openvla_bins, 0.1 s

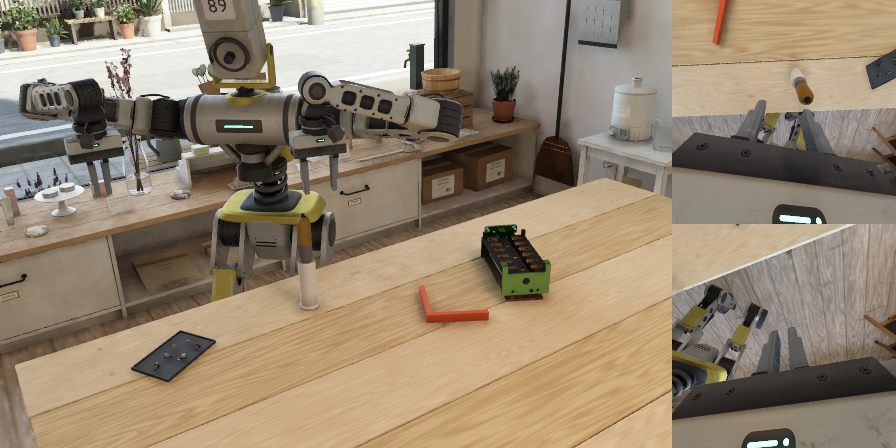R -510 -76 1438, 5 91 40, -89 22 -40, 12. L -34 -80 1395, 4 92 39, -96 15 -23, 49. Base. Camera 760, -5 -92 -40

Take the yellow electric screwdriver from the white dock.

128 128 128 128 128 128 29 128 128 128 128 128 128 114 128 128 141
